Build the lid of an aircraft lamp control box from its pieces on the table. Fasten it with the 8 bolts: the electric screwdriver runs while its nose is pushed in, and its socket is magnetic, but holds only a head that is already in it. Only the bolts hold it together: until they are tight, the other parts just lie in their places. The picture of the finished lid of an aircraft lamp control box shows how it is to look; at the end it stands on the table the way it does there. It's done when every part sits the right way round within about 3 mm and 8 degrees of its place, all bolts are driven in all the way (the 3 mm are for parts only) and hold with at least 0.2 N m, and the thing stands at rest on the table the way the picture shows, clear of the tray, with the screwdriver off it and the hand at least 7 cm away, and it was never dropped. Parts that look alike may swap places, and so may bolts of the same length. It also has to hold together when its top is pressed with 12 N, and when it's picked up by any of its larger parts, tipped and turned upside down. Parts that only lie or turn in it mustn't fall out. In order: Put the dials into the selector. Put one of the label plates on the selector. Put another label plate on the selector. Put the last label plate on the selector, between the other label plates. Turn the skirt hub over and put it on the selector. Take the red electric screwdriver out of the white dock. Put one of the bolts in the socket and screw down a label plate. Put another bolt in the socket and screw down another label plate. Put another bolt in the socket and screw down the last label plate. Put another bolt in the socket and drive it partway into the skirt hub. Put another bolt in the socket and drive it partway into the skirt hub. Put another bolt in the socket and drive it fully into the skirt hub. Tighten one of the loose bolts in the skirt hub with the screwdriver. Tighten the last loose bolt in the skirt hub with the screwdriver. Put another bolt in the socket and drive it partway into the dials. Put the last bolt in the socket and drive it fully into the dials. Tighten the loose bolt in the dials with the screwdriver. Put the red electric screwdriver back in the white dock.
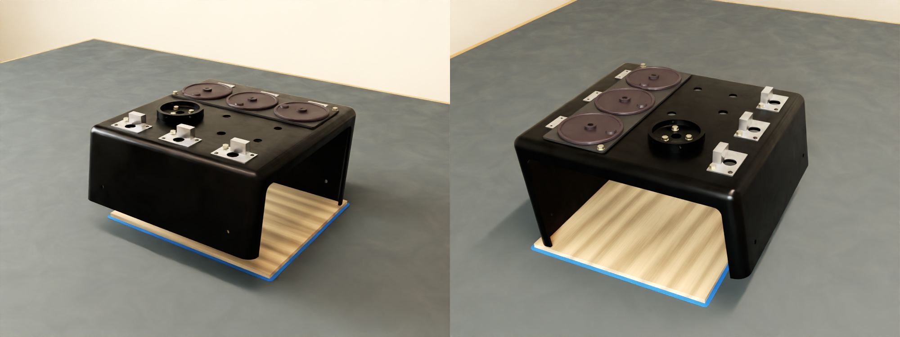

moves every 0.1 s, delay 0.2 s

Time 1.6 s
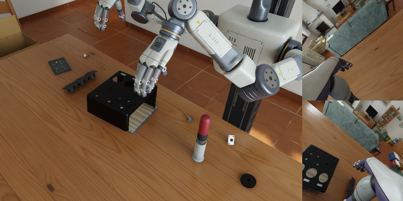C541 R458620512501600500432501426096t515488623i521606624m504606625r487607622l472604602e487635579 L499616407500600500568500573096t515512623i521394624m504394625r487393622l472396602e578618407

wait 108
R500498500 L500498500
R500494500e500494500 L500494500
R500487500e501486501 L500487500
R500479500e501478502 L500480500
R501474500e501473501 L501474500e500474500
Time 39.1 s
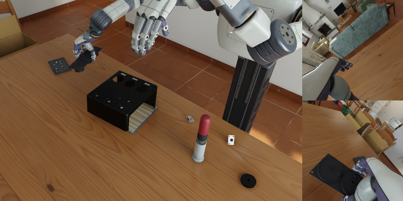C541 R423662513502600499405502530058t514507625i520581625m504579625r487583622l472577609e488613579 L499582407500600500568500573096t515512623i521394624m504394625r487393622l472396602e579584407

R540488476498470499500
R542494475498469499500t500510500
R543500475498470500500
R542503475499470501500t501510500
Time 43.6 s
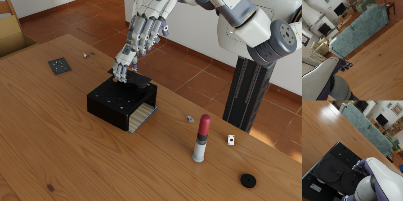C541 R474669484499600499444499417057t515507625i521581625m504579625r487583622l472576609e492607587 L499582407500600500568500573096t515512623i521394624m504394625r487393622l472396602e579584407

R500501500t499510499
R501501500
R501501500
Rt500510500m500497499
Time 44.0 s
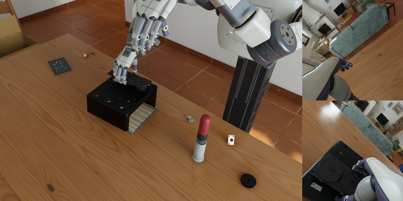C541 R474671484499600500444499417057t515507625i521581625m504579625r487583622l472576609e492608586 L499582407500600500568500573096t515512623i521394624m504394625r487393622l472396602e579584407

hold
R500499500
Rt501510500
hold
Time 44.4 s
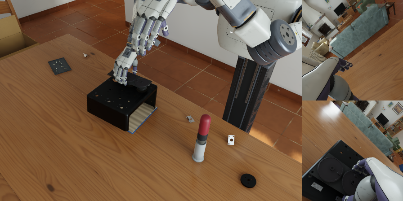C541 R474672484499600500444499417057t514507624i521581625m504578625r487583622l472576609e492608586 L499582407500600500568500573096t515512623i521394624m504394625r487393622l472396602e579584407

hold
Ri501494500
hold
Ri500494500
hold
hold
Rm500498500
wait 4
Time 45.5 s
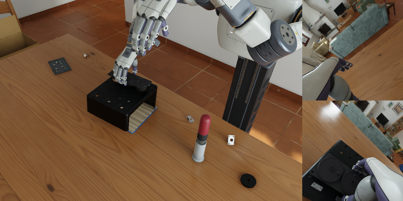C541 R474672484499600500444499417057t515507624i521581625m504579625r487583622l472576609e492608586 L499582407500600500568500573096t515512623i521394624m504394625r487393622l472396602e579584407

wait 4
R501499500501499500500
R501500500
R501501500
R500502500
hold
R500501500
